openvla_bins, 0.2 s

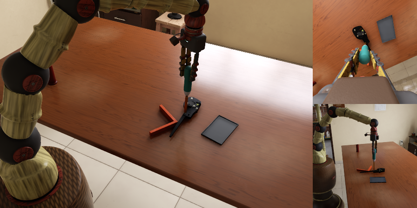R 127 -120 1177, -2 75 66, 54 56 -63, 36. Base. Camera 901, 0 -76 -65

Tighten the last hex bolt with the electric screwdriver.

127 131 130 128 128 128 40 128 128 128
